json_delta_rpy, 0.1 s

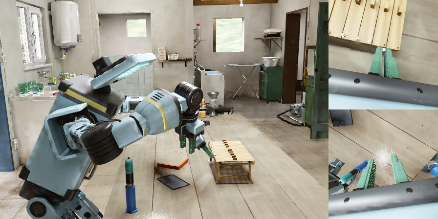R 476 -337 1064, -1 33 -94, 65 -71 -26, 32. L 612 40 896, 62 0 -78, 0 -100 0, 6. Base. Camera 412 -1387 1416, -1 98 -20, 100 1 -3

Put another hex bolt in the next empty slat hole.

{"left": {"position": {"x": 3.6, "y": -0.5, "z": -1.0}, "grip": 0.00}}
